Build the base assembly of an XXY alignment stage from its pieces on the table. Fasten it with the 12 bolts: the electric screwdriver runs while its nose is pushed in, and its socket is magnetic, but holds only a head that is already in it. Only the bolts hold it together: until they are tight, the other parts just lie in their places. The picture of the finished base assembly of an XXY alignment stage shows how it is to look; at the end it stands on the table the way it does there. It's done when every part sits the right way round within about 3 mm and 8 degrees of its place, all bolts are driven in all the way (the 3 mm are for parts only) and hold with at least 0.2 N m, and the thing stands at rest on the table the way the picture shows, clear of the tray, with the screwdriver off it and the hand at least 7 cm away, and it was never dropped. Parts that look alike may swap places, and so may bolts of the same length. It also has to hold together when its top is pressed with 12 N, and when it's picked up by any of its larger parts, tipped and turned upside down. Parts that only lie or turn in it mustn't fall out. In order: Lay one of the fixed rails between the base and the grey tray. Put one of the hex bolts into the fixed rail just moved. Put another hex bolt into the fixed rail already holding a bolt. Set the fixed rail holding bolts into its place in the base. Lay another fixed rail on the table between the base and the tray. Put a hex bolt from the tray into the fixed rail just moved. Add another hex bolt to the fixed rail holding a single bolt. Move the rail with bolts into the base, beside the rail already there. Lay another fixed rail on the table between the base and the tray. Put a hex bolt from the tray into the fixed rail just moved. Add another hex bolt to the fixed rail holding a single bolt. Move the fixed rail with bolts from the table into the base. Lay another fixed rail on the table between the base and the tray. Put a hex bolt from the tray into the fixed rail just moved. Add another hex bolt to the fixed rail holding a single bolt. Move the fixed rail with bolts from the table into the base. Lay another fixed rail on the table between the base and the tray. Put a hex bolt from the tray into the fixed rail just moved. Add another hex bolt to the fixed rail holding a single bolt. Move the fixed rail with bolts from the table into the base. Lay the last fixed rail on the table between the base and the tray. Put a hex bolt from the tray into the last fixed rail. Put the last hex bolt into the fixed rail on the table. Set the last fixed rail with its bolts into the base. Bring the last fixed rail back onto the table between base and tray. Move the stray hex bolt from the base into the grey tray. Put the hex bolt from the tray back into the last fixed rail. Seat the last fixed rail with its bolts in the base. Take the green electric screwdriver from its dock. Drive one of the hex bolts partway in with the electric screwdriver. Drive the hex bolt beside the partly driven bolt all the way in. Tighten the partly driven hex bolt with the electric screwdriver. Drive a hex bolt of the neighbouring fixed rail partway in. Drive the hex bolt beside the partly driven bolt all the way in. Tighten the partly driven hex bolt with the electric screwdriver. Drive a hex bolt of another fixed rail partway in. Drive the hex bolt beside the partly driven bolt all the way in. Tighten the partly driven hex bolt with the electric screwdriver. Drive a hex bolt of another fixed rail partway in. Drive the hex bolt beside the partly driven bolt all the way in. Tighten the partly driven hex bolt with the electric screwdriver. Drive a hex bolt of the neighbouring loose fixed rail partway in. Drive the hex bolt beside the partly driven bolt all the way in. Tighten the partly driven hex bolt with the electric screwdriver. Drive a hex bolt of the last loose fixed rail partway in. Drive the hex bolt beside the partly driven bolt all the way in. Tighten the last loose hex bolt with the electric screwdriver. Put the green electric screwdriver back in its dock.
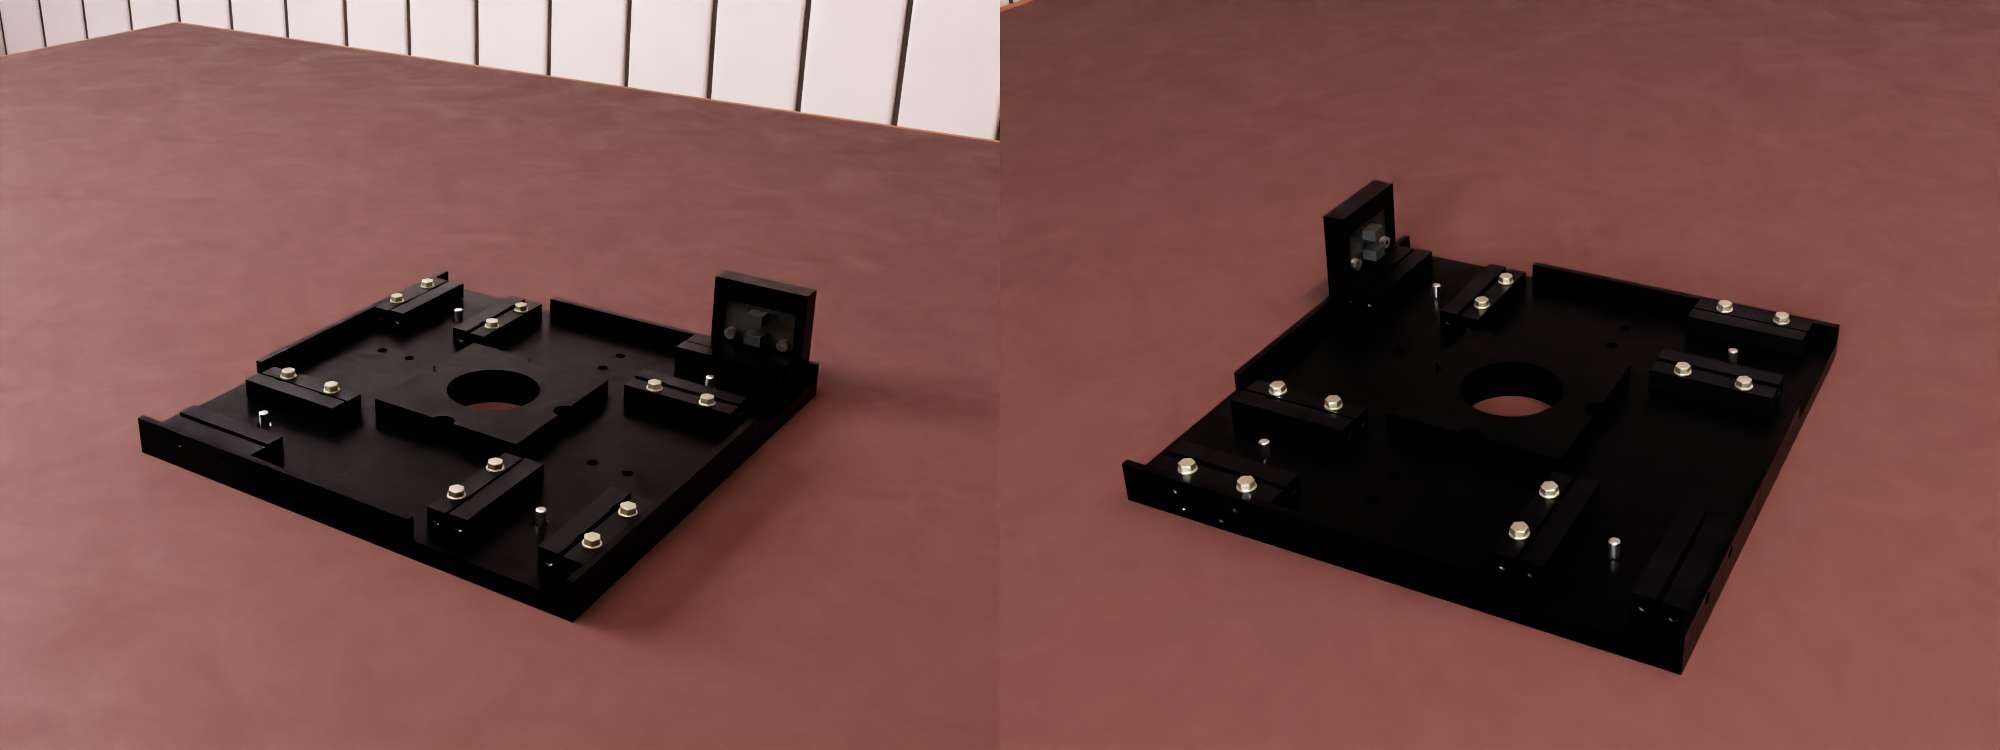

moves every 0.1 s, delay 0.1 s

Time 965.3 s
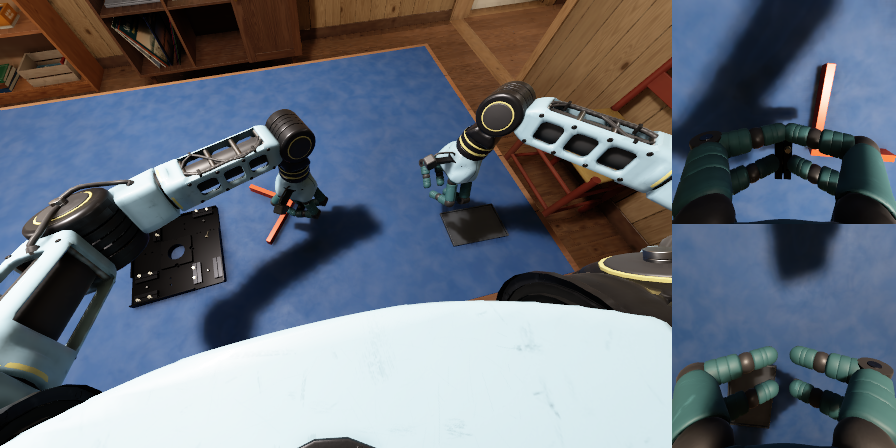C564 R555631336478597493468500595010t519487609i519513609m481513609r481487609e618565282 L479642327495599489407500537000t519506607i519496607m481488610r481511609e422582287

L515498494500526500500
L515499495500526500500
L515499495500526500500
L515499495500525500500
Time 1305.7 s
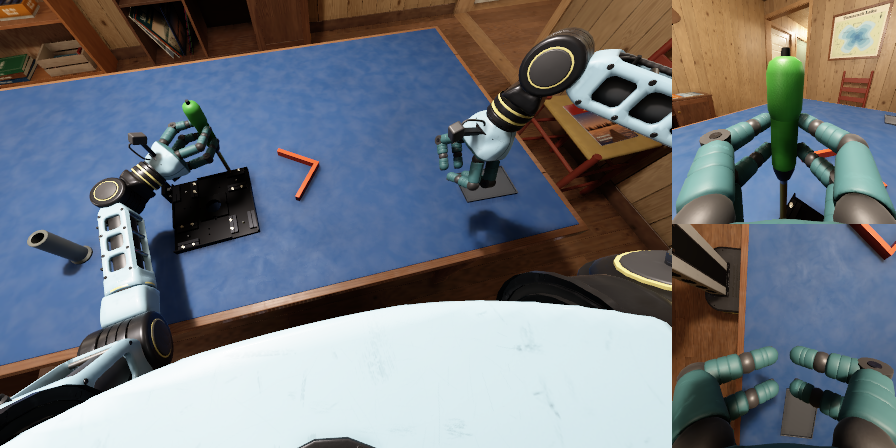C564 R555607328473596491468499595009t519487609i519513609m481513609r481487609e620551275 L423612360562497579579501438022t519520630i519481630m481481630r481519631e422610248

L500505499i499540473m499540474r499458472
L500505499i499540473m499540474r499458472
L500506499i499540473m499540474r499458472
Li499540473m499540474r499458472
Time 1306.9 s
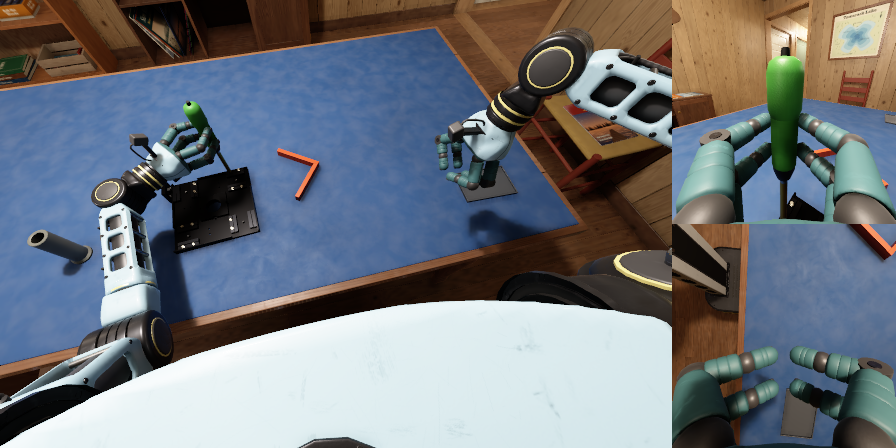C564 R555607328473596491468499595009t519487609i519513609m481513609r481487609e620551275 L423612361562497579579501438022t519519630i519481630m481481630r481519631e421610249

L499507499m499540474r499458472
Lm499540474r499458472
Lm499540474r499458472
Lm499540474r499458472
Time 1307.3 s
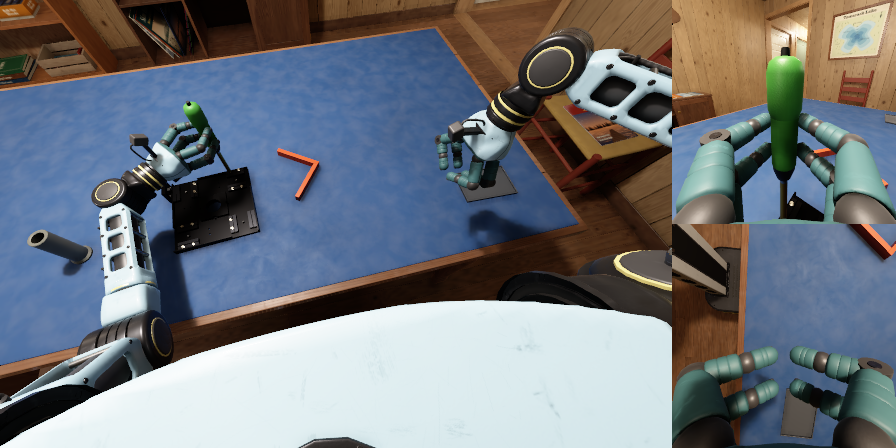C564 R555607328473596491468499595009t519487609i519513609m481513609r481487609e620551275 L423612361562497579579501438022t519519630i519481630m481481630r481519631e422610249

Lm499540474r499458472
Lm499540474r499458472
Lm499540474r499458472
Lm499540474r499458472
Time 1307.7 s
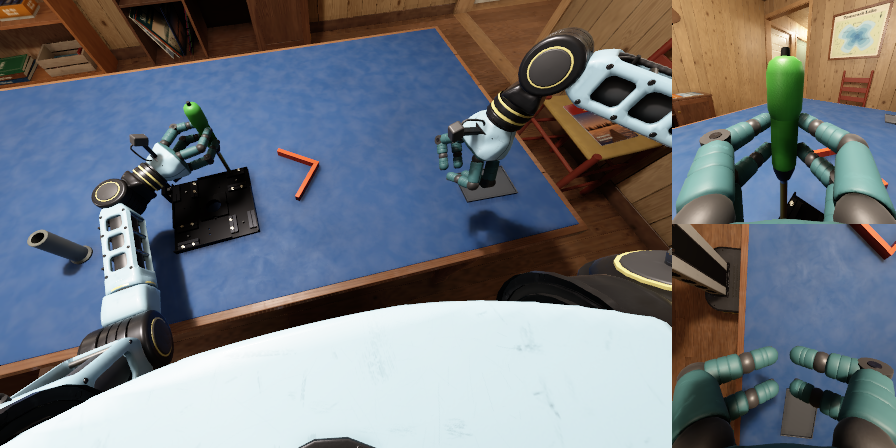C564 R555607328473596491468499595009t519487609i519513609m481513609r481487609e620551275 L423612361562497579579501438022t519519630i519481630m481481630r481519631e422610249

Lm499540474r499458472e510501504
L499505499m499540474r499458472
L499503499m499540474r499458472
L500500499m499540474r499458472
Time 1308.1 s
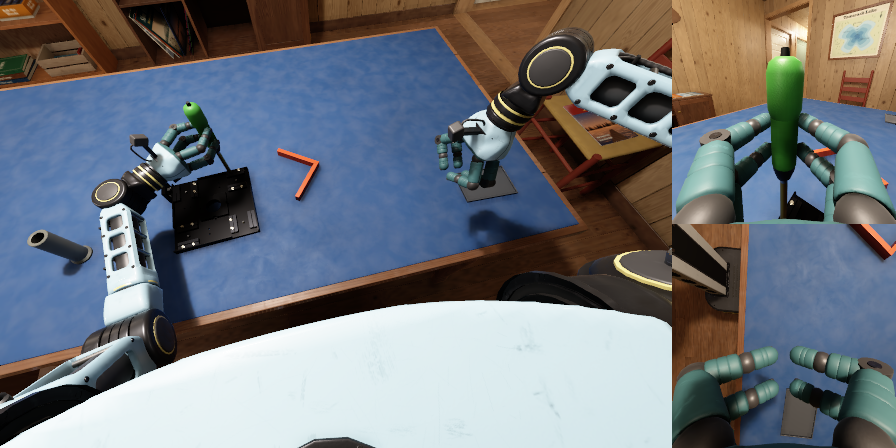C564 R555606328473596491468499595009t519487609i519513609m481513609r481487609e620551275 L423613361562497579579501438022t519519630i519481630m481481630r481519631e423610250

L499497499m499540474r499458472
L500492499m499540474r499458472
L501489499m499540474r499458472
L504488500m499540474r499458472
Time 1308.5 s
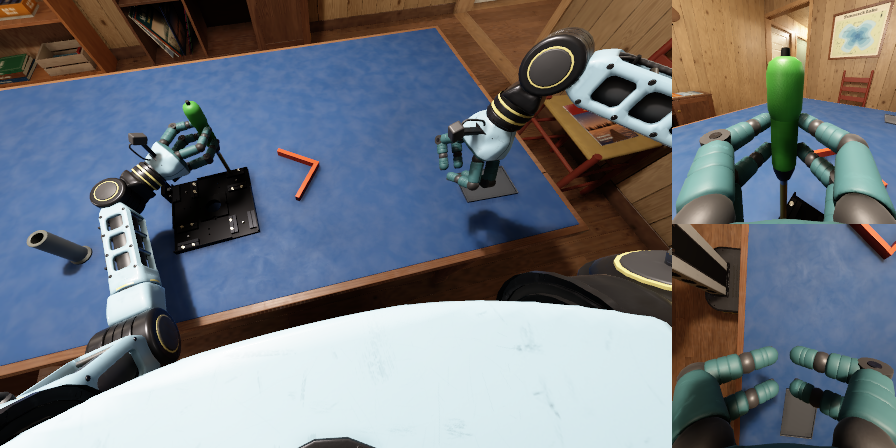C564 R555607328473596491468500595009t519487609i519513609m481513609r481487609e620551274 L423611360562498579579500438022t519520630i519481630m481481630r481519631e424611249

L507486501m499541474r499458472
L511490501m499540474r499458472
L514493502m499540474r499458472
L513496503m499540474r499458472
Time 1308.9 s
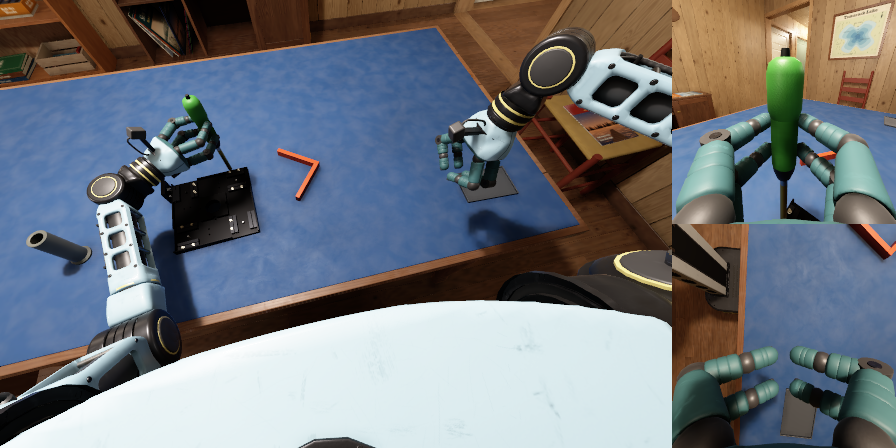C564 R555606327473596491468500595009t519487609i519513609m481513609r481487609e621550274 L426608360562498579579500438022t519519630i519481630m481481630r481519631e425611248

L511498503m499540474r499458472
Lm499540474r499458472
Lm499540474r499458472
L501499499m499540474r499458472
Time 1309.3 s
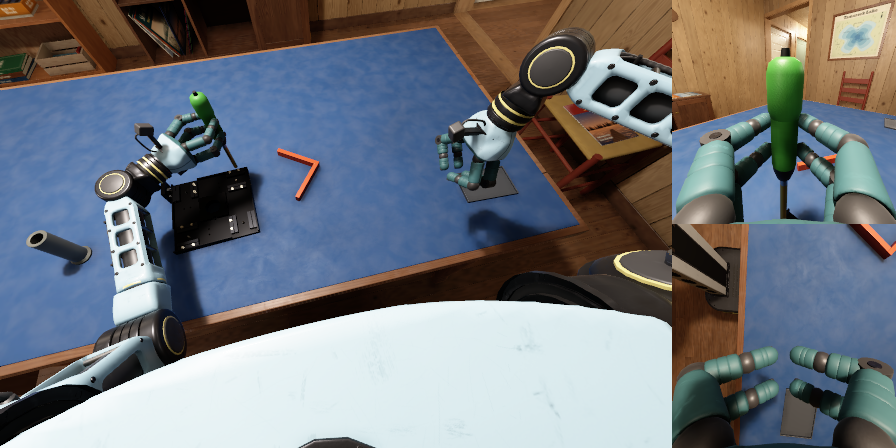C564 R555606328473596491468500595009t519487609i519513609m481513609r481487609e621551274 L429608362562498579579500438022t519519630i519481630m481481630r481519631e427611249

Lm499540474r499458472
Lm499540474r499458472
Lm499540474r499458472
Li499540473m499540474r499458472
Li499540473m499540474r499458472
Li499540473m499540474r499458472
Li499540473m499540474r499458472
Li499540473m499540474r499458472
Li499540473m499540474r499458472
Li499540473m499540474r499458472
Li499540473m499540474r499458472
Li499540473m499540474r499458472
Li499540473m499540474r499458472
Li499540473m499540474r499458472
Li499540473m499540474r499458472
Li499540473m499540474r499458472
Li499540473m499540474r499458472
Li499540473m499540474r499458472
Li499540473m499540474r499458472
Li499540473m499540474r499458472
Li499540473m499540474r499458472
Li499540473m499540474r499458472
Li499540473m499540474r499458472
Li499540473m499540474r499458472
L500501498i499540473m499540474r499458472
L500504498501499500500i499540473m499540474r499458472
L500507498i499540473m499540474r499458472
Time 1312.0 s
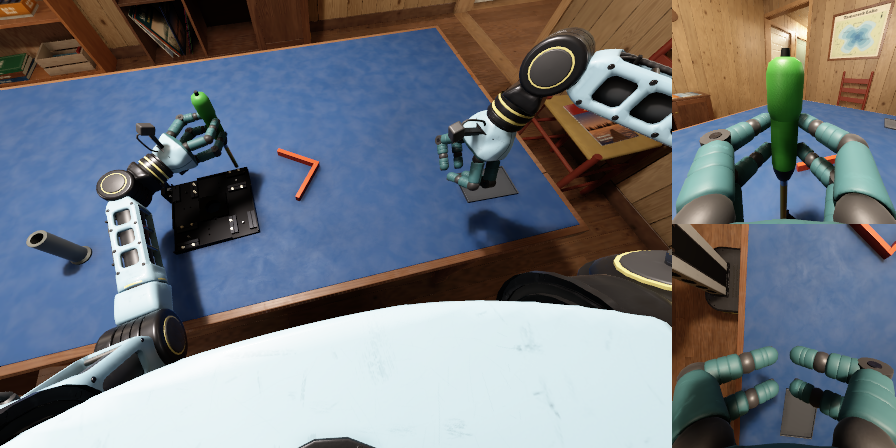C564 R555607328473596491468500595009t519487609i519513609m481513609r481487609e621551274 L429608362562498579579500438022t519519630i519481630m481481630r481519631e427611249

L500508499i499540473m499540474r499458472
L500508499i499540473m499540474r499458472
L500508499i499540473m499540474r499458472
L500507499i499540473m499540474r499458472
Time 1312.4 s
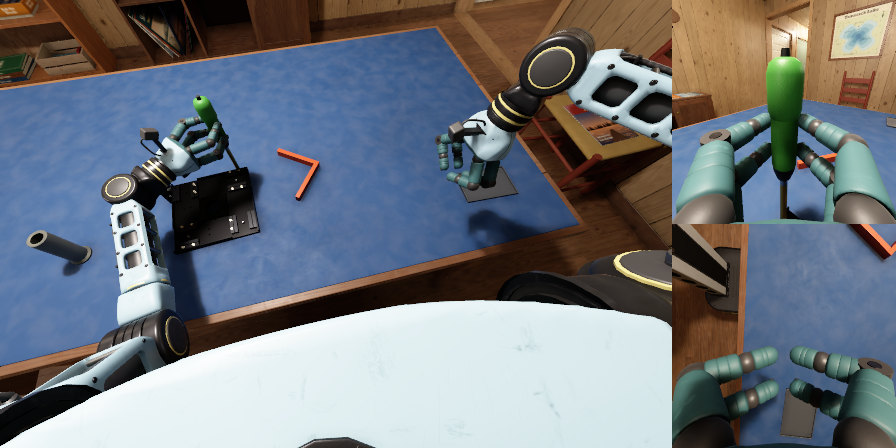C564 R555607328473596491468500595009t519487609i519513609m481513609r481487609e621551274 L429611362561497579579501439022t519519630i519481630m481481630r481519631e427611249

L500509499i499540473m499540474r499458472
Li499540473m499540474r499458472
Li499540473m499540474r499458472
L499503499i499540473m499540474r499458472
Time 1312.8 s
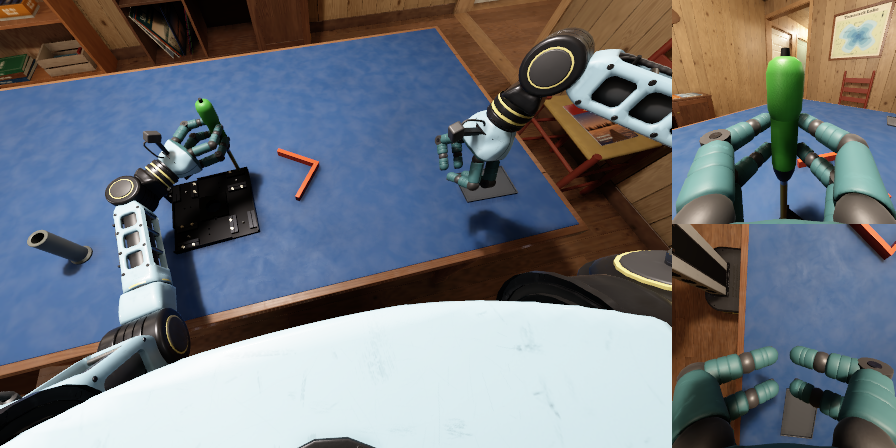C564 R555607328473596491468499595009t519487609i519513609m481513609r481487609e620551274 L429612362561497579579501439022t519519630i519481630m481481630r481520631e427611250

L499503499i499540473m499540474r499458472
L499504499i499540473m499540474r499458472
L500505499i499540473m499540474r499458472
L500505499i499540473m499540474r499458472
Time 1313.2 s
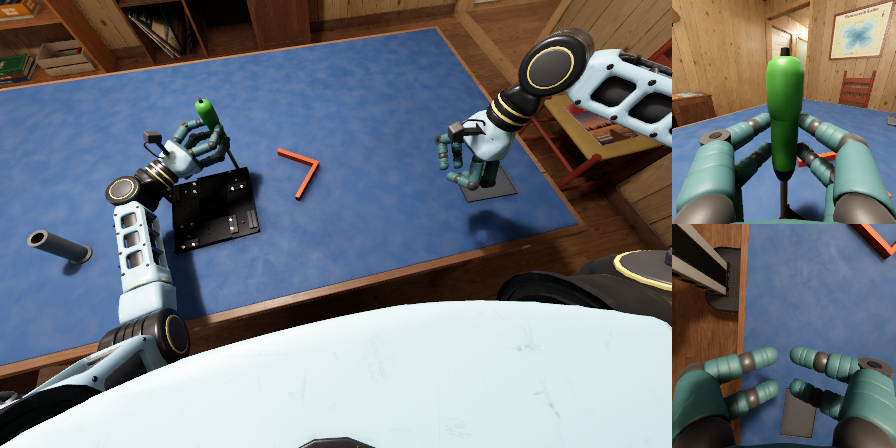C564 R555607328473596491468499595009t519487609i519513609m481513609r481487609e620551274 L429612362561497579579501439022t519519630i519481630m481481630r481520631e427611250

Li499540473m499540474r499458472
L499505499i499540473m499540474r499458472
L499505499i499540473m499540474r499458472
Li499540473m499540474r499458472
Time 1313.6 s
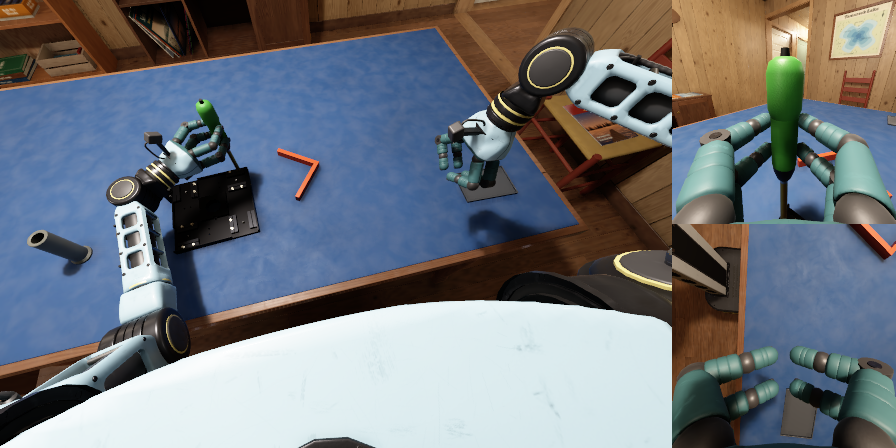C564 R555607328473596491468499595009t519487609i519513609m481513609r481487609e620551274 L429613362561497579579501439022t519519630i519481630m481481630r481520631e427611250

Li499540473r499458472
L500506499i499540473r499458472
Li499540473r499458472
Li499540473r499458472
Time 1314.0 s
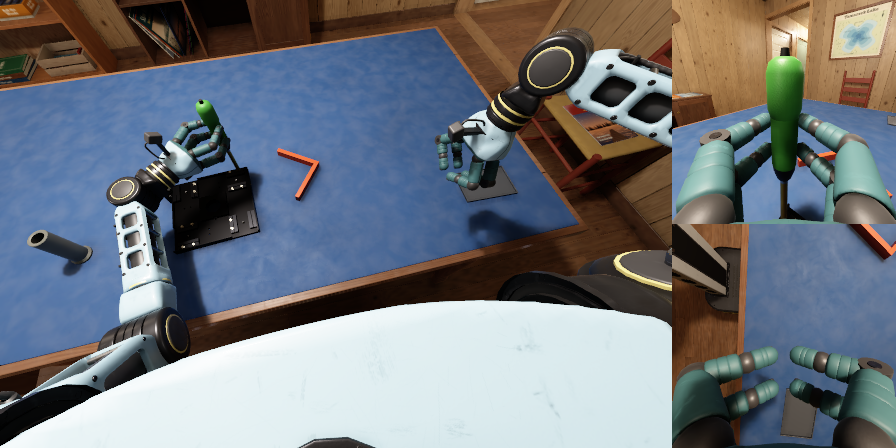C564 R555607328473596491468499595009t519487609i519513609m481513609r481487609e620551275 L429613362561497579579501439022t519519630i519481630m481481630r481520631e427611250

Li499540473r499458472
Li499540473r499458472
Li499540473r499458472
Li499540473r499458472
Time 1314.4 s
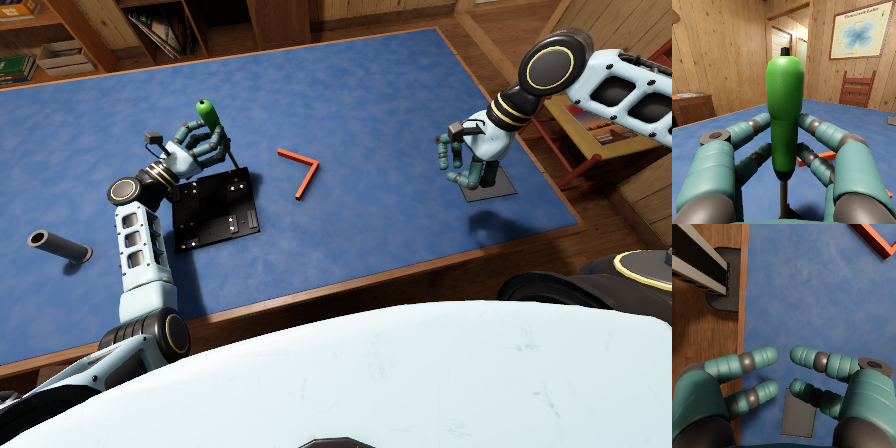C564 R555607328473596491468499595009t519487609i519513609m481513609r481487609e620551275 L429613362561497579579501439022t519519630i519481630m481481630r481520631e427611250

Li499540473r499458472
L499506499t500473487i499540473m499540475r499458472
Li499540473m499540475r499458472
Li499540473r499458472
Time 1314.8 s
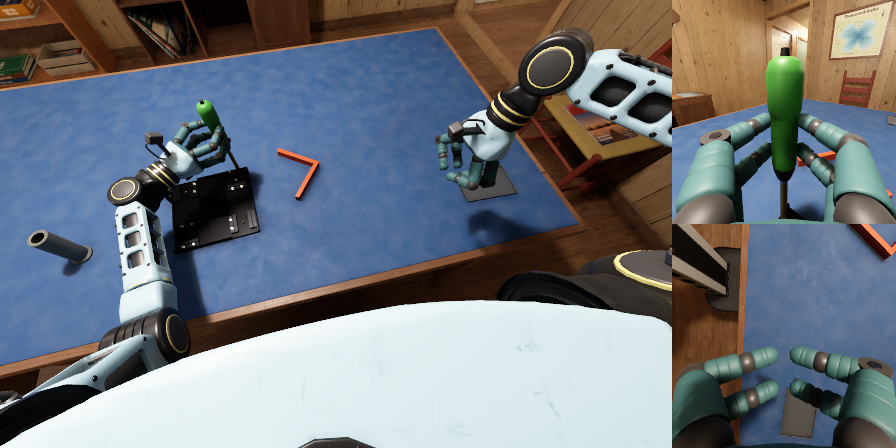C564 R555607328473596491468499595009t519487609i519513609m481513609r481487609e620551275 L429613362561497579579501439022t519519630i519481630m481481630r481520631e427611250

Li499540473r499458472
Li499540473m499540475r499458472
Li499540473m499540475r499458472
Li499540474m499540475r499458472
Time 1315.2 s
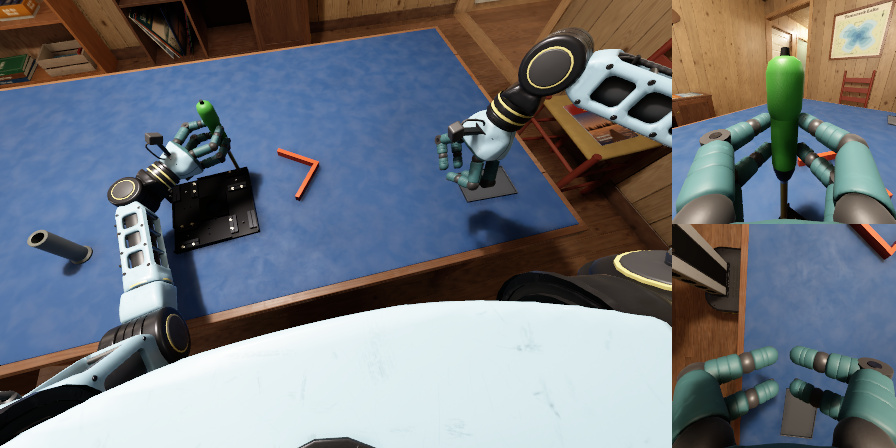C564 R555607328473596491468499595009t519487609i519513609m481513609r481487609e620551275 L429613363561497579579501439022t519520630i519482630m481482630r481520631e427611250

Li499538475m499538476
Lt499472486m499539476
hold
hold
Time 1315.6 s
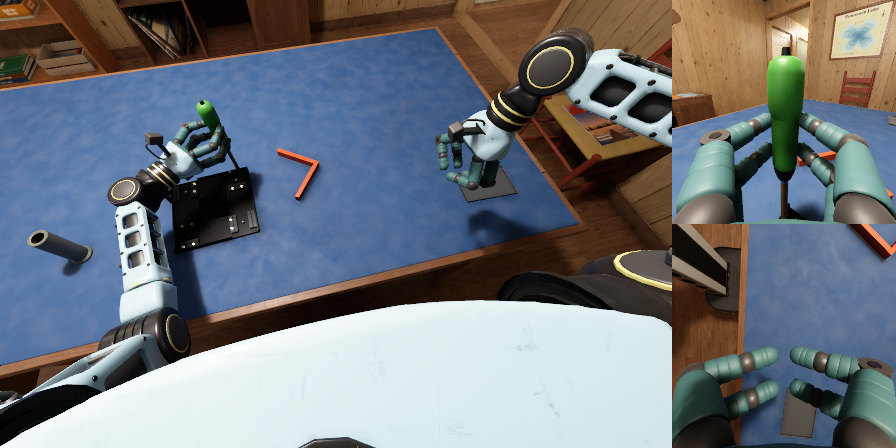C564 R555607328473596491468499595009t519487609i519513609m481513609r481487609e620551275 L429613363561497579579501439022t519520630i519482630m481482630r481520631e427611250

L499506499
Lt500472486
hold
hold
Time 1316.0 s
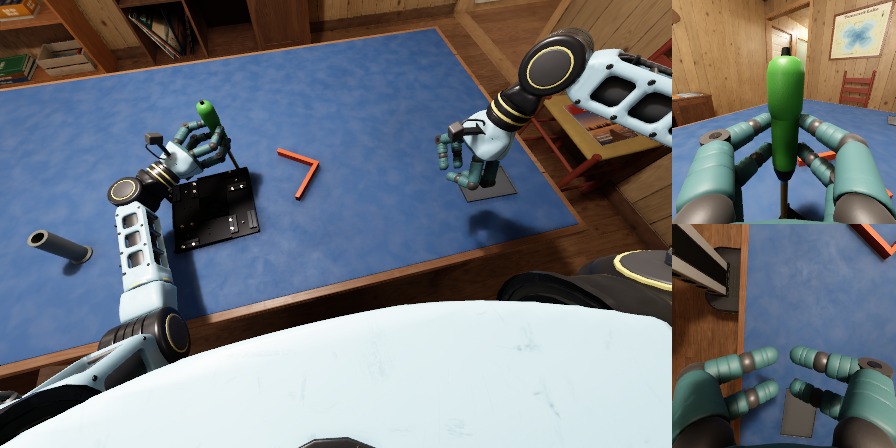C564 R555607328473596491468499595009t519487609i519513609m481513609r481487609e620551275 L429613363561497579579501439022t519520630i519482630m481482630r481520631e427611250

hold
hold
hold
hold
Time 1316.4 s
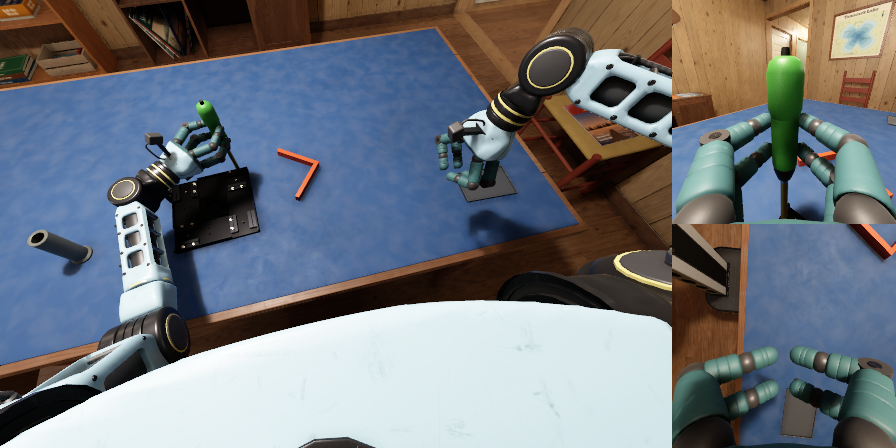C564 R555607328473596491468499595009t519487609i519513609m481513609r481487609e620551275 L429613363561497579579501439022t519520630i519482630m481482630r481520631e427611250

hold
hold
hold
hold
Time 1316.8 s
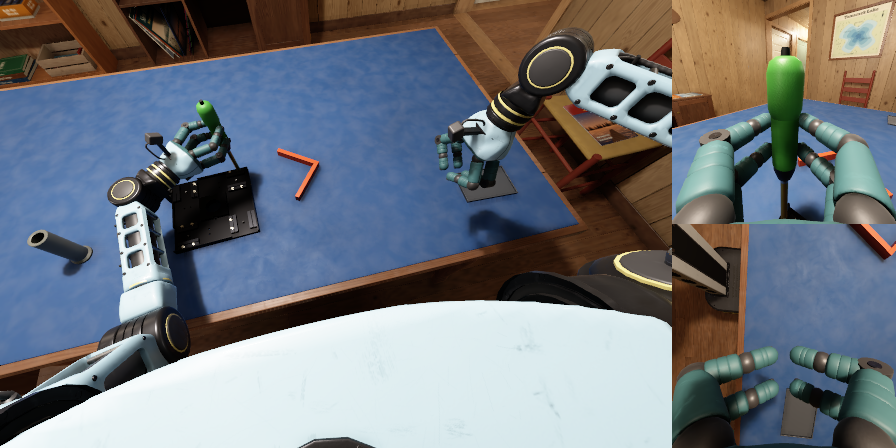C564 R555607328473596491468499595009t519487609i519513609m481513609r481487609e620551275 L429613363561497579579501439022t519520630i519482630m481482630r481520631e427611250

L500507499
hold
L500506499r500457471
hold
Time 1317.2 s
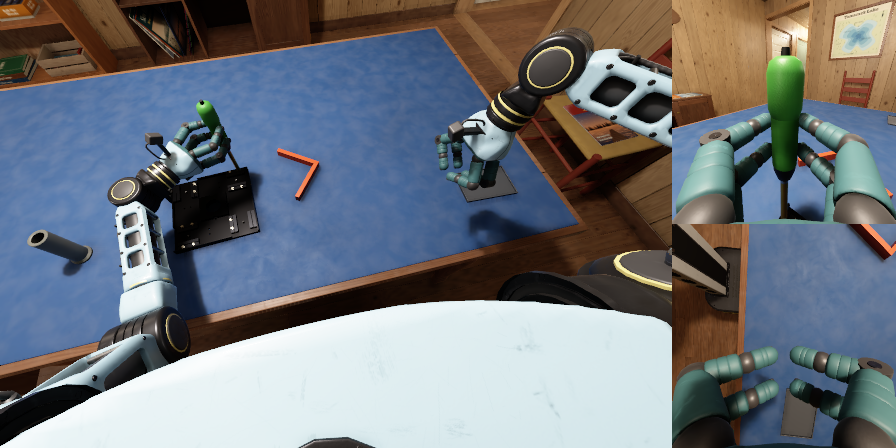C564 R555607328473596491468499595009t519487609i519513609m481513609r481487609e620551275 L429613363561497579579501439022t519520630i519482630m481482630r481520631e427611250

hold
hold
hold
hold
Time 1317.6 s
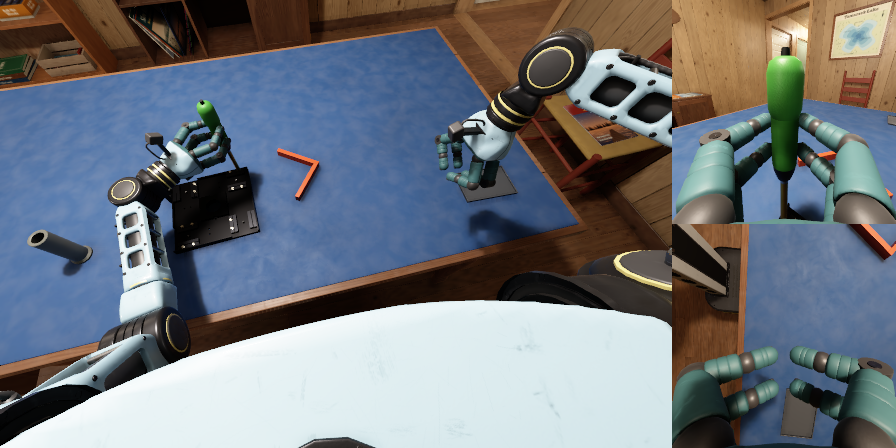C564 R555607328473596491468499595009t519487609i519513609m481513609r481487609e620551275 L429613363561497579579501439022t519520630i519482630m481482630r481520631e427611250

hold
L499507499
hold
hold
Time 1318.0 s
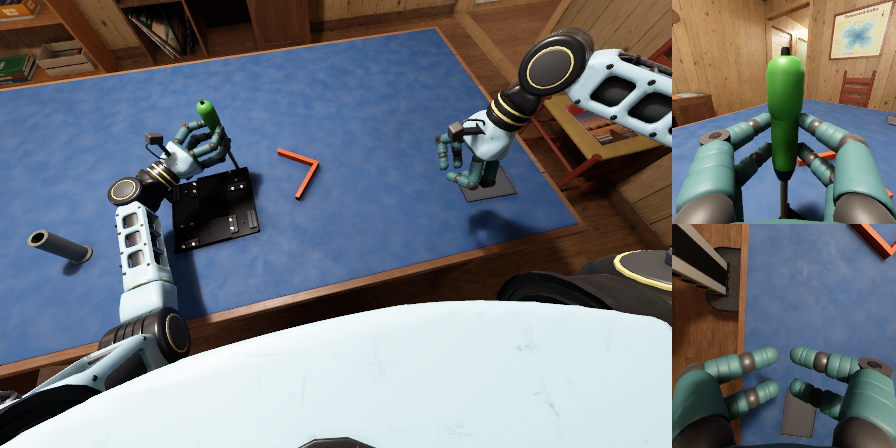C564 R555607328473596491468499595009t519487609i519513609m481513609r481487609e620551275 L429613363561497579579501439022t519520630i519482630m481482630r481520631e427611250

hold
Le506500503
L499506499
L499505499
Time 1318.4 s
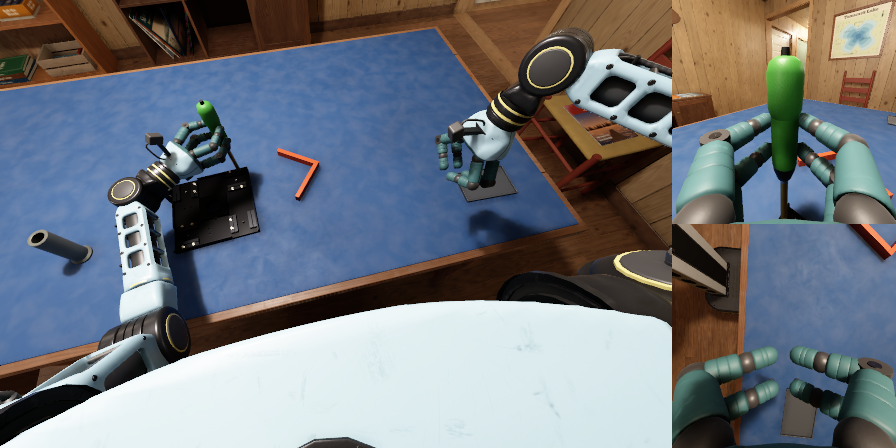C564 R555606328473596491468499595009t519487609i519513609m481513609r481487609e620551275 L429613363561497579579501439022t519520630i519482630m481482630r481520631e428611251

L499502499
L499498499
L499494499
L499489499
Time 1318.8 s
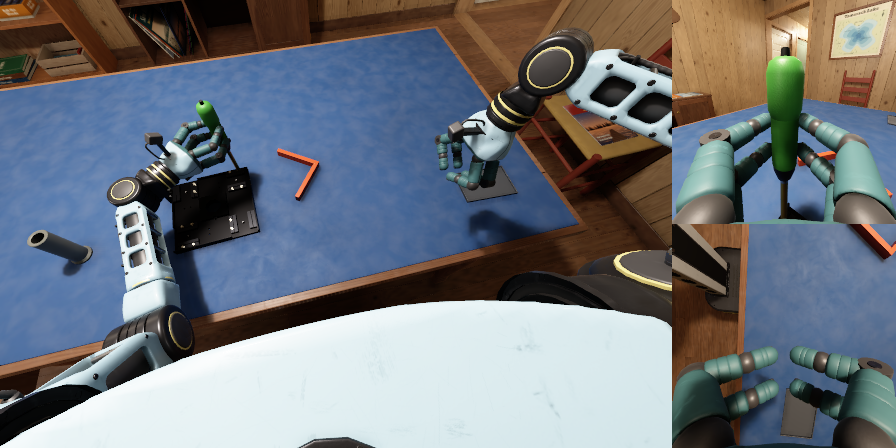C564 R555607328473596491468500595009t519487609i519513609m481513609r481487609e620551275 L429613362561497579579501439022t519520630i519482630m481482630r481520631e429611250

L497487498
L494486497
L490489495
L487494493
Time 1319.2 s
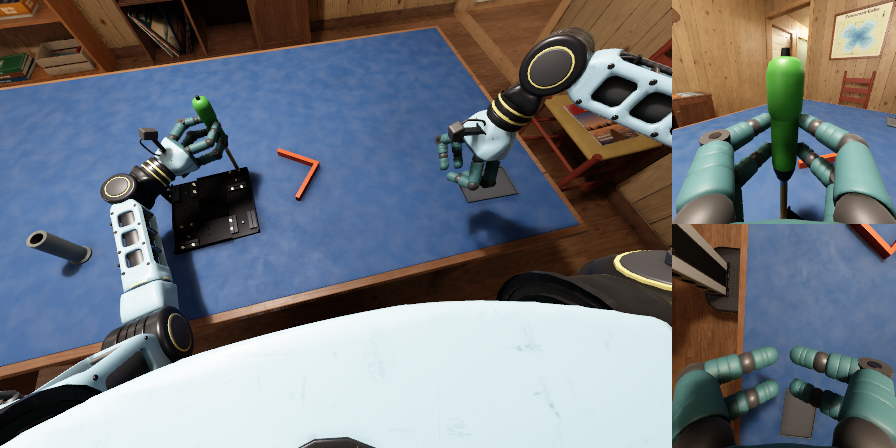C564 R555606328473596491468500595009t519487609i519513609m481513609r481487609e621550273 L428609361561497579579501439022t519520630i519482630m481482630r481520631e428611249

L486499494
L487501495
L490501496
hold
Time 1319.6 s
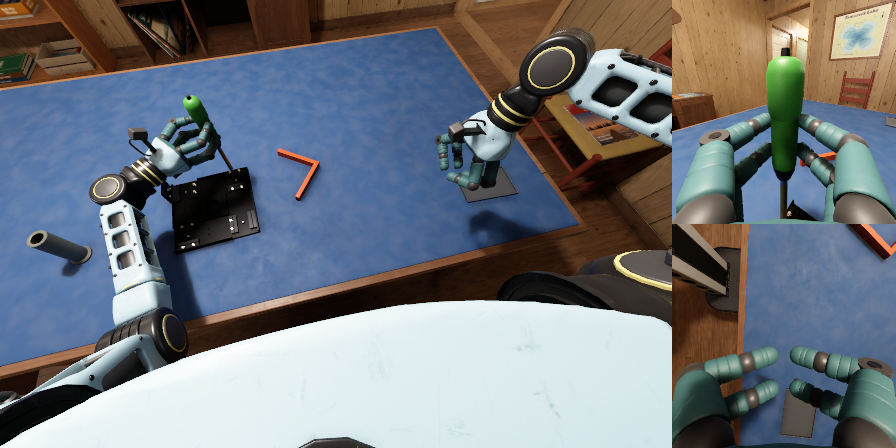C564 R555607328473596491468500595009t519487609i519513609m481513609r481487609e621551274 L424609360561497579579501439022t519520630i519482630m481482630r481520631e426611249

hold
hold
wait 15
L500501499500501500500
L500504499
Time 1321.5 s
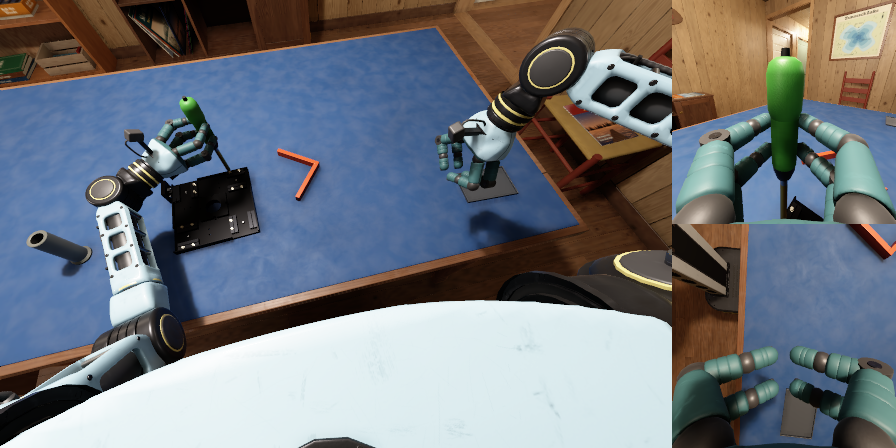C564 R555607328473596491468500595009t519487609i519513609m481513609r481487609e621551274 L423609360561497579579501439022t519520630i519482630m481482630r481520631e426611249

L500506499
L500507499
L500507499
L500508499
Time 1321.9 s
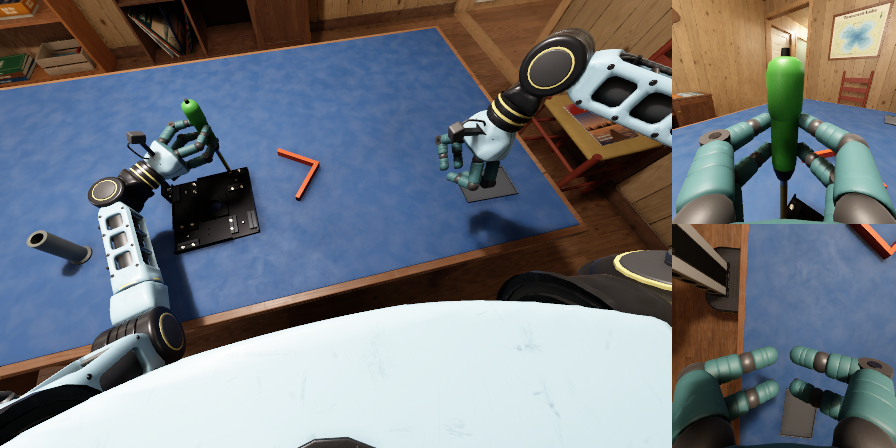C564 R555607328473596491468500595009t519487609i519513609m481513609r481487609e621550274 L423611360562497579579501438022t519520630i519482630m481482630r481520631e426610249

L500509499
L499507499
L499505499
hold
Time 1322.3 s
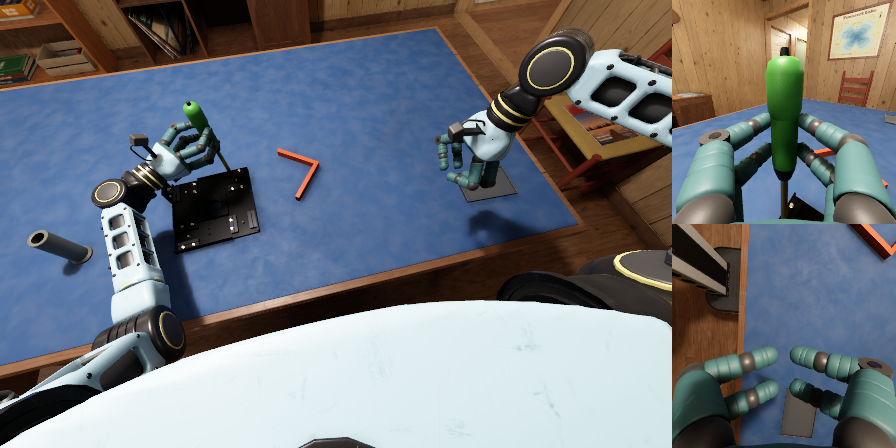C564 R555607328473596491468499595009t519487609i519513609m481513609r481487609e620551275 L423612360562497579579501438022t519520630i519481630m481482630r481520631e426610250

Lm500540475
L500504499
L500504499
L500505499
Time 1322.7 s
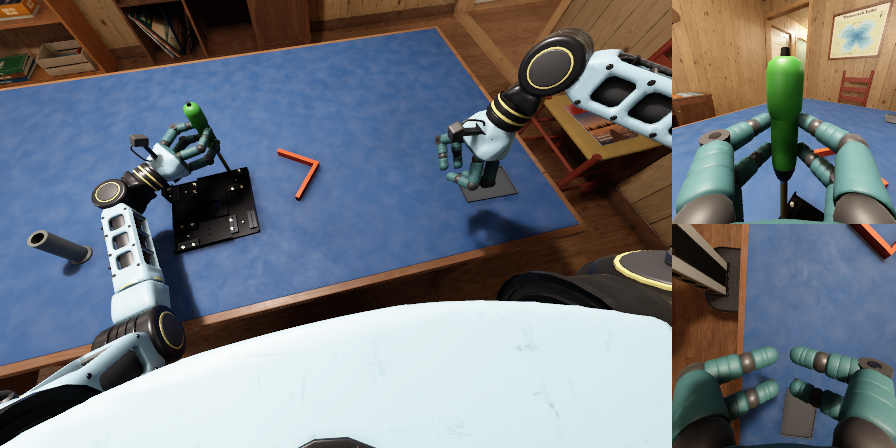C564 R555607328473596491468499595009t519487609i519513609m481513609r481487609e620551274 L423613360562497579579501438022t519520630i519481630m481481630r481519631e426610250

hold
L499505499
L499505499
hold
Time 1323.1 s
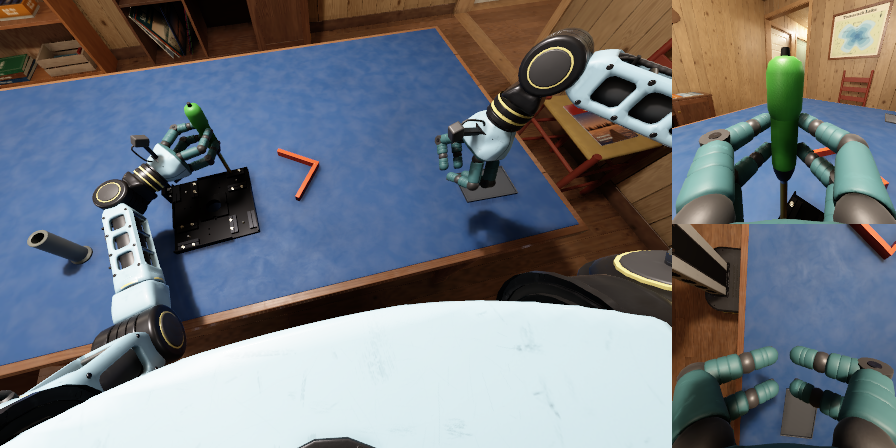C564 R555607328473596491468499595009t519487609i519513609m481513609r481487609e620551274 L423613360562497579579501438022t519520630i519481630m481481630r481519631e426610250

hold
L499506499
hold
hold
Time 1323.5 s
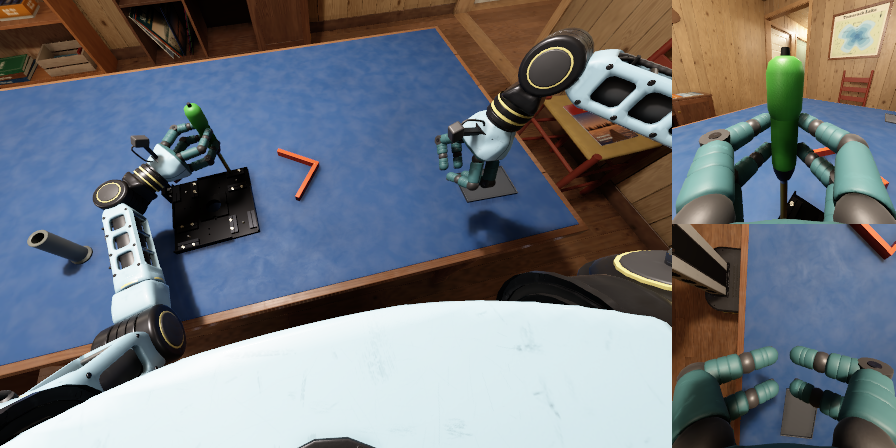C564 R555607328473596491468499595009t519487609i519513609m481513609r481487609e620551275 L423613360562497579579501438022t519519630i519481630m481481630r481520631e425610251

L500505499
L500505499i500539475
hold
hold
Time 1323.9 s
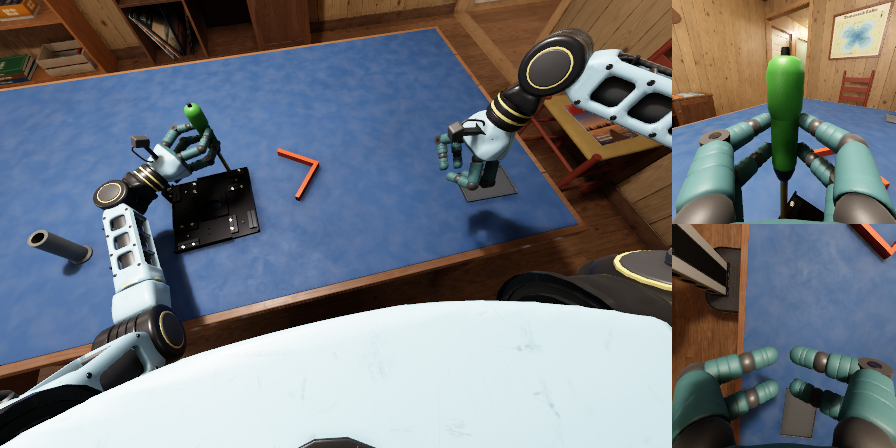C564 R555607328473596491468499595009t519487609i519513609m481513609r481487609e620551275 L423613361562497579579501438022t519520630i519482630m481482630r481520631e426610251

hold
L499506499
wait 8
Lr500457470
hold
hold
hold
hold
hold
hold
hold
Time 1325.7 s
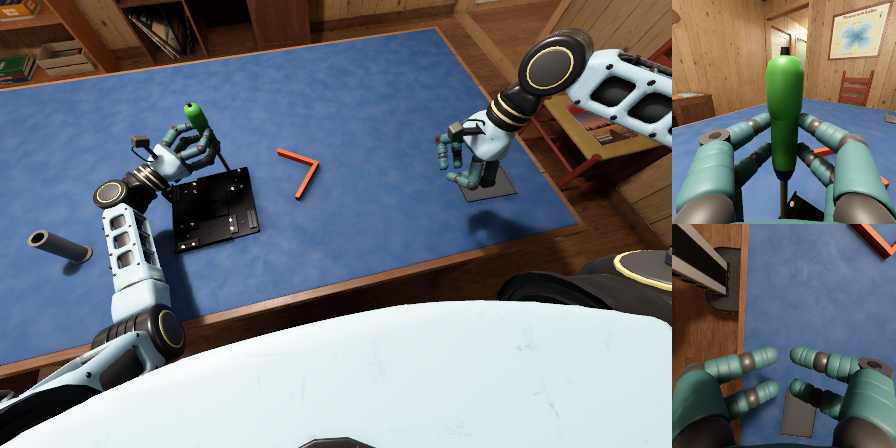C564 R555607328473596491468499595009t519487609i519513609m481513609r481487609e620551275 L423613361562497579579501438022t519519630i519481630m481481630r481519631e425610251

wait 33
L500505499
L500504499
L500502499
L499498499
L499494498
L499489497
L496487496
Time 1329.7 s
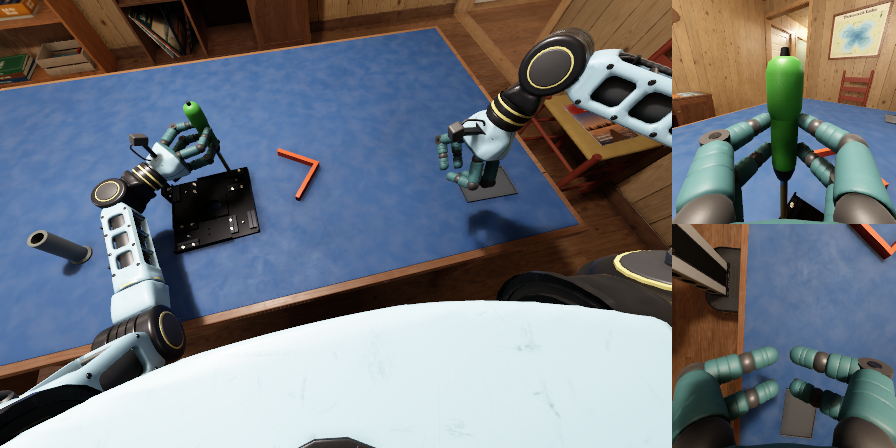C564 R555607328473596491468500595009t519487609i519513609m481513609r481487609e620551274 L423612360562497579579501438022t519519630i519481630m481481630r481519631e426610250

L490485493
L480487488
L468491482
L459494478
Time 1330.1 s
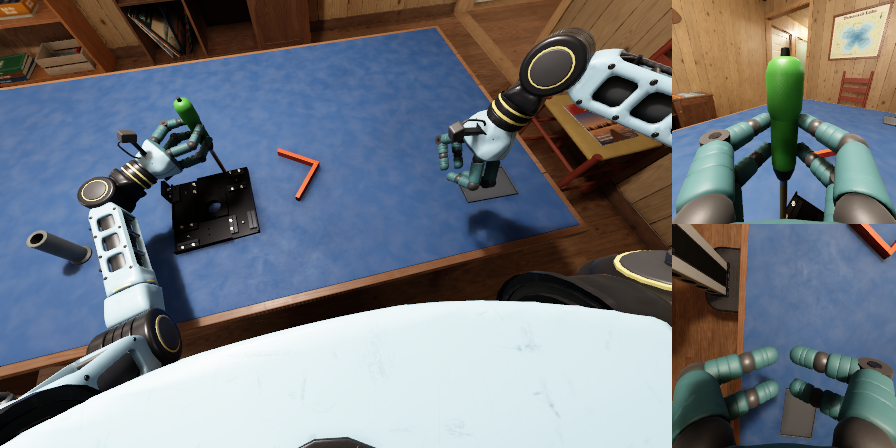C564 R555606327473596491468500595009t519487609i519513609m481513609r481487609e621550274 L420608358562498579579501438022t519519630i519481630m481481630r481519631e424611248

L454497477
L457498478
L465498481
L475498485
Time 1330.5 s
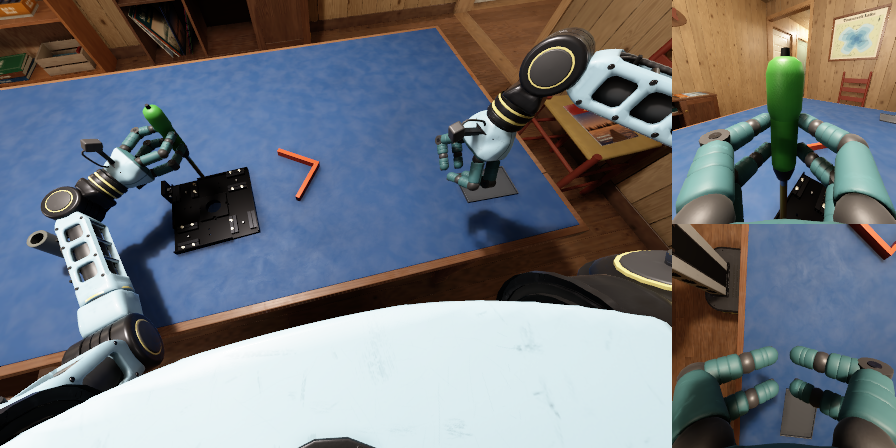C564 R555606328473596491468500595009t519487609i519513609m481513609r481487609e621551274 L405608351562497579579501438022t519519630i519481630m481481630r481519631e417609246

L486498491
hold
L498499498
hold
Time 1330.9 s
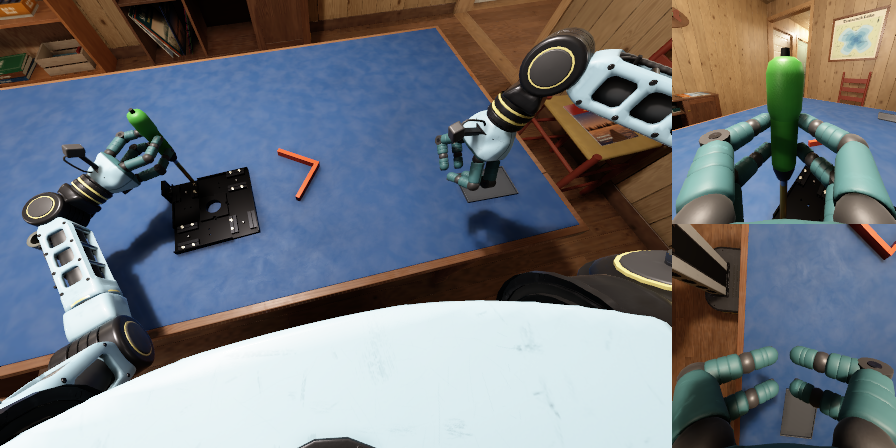C564 R555607328473596491468500595009t519487609i519513609m481513609r481487609e621551274 L402607349562497579579501438022t519519630i519481630m481481630r481519631e415609245

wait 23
Lm501541474
L500501499500500499500
L500504499
L500506499
L500507499
